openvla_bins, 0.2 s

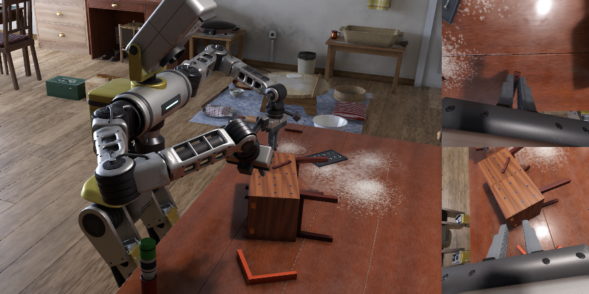R 92 60 1354, 24 41 88, 93 18 -33, 26. L 193 -3 1940, -2 91 41, -58 32 -75, 9. Base. Camera 885, 2 -91 -41

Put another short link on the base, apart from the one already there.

131 115 133 175 137 110 61 126 115 95 128 169 147 0 128 128 128
